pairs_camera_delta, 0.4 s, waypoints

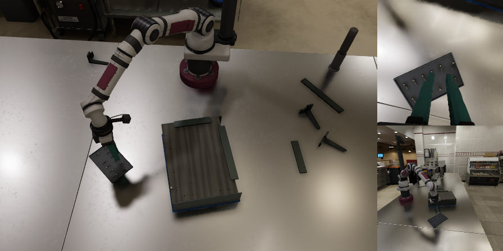R -257 103 1177, 13 65 75, 25 71 -66, 21. Camera 1108, 0 -54 -84

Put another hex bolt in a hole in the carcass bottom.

position x=-74 y=-13 z=+38 rotation rx=+2.9 ry=-24.2 rz=-4.9
